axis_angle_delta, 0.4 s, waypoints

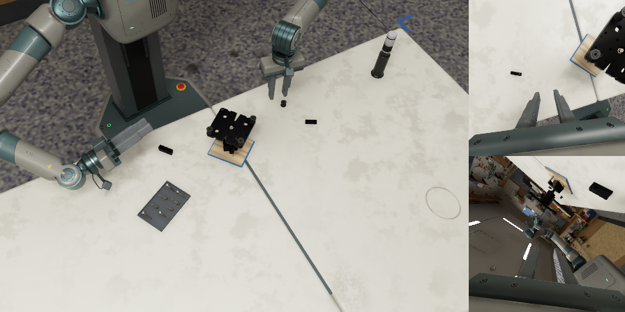R 503 -236 955, 0 98 18, -86 8 -50, 36. L 596 201 887, 0 0 -100, -33 -94 0, 36. Base. Camera 1322 -527 2128, -42 32 -85, 59 81 1

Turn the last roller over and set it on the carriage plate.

right position: 0.0 0.0 0.0
left position: -2.3 5.8 -6.2; rotation: 0.21 -0.10 0.97 0.5
base: 0.0 0.0 0.0
